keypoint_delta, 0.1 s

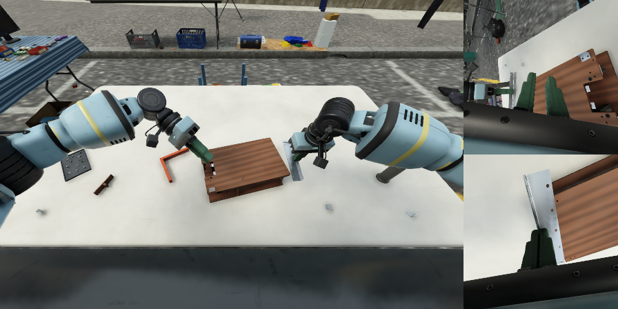R 226 456 348, -8 98 18, -99 -6 -10, 1. L -73 393 299, 70 58 -42, -50 81 29, 16. Base. Camera 603, 0 78 62, 100 0 0

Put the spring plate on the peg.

R468481484490497507499495515 L536514521527463489513457489
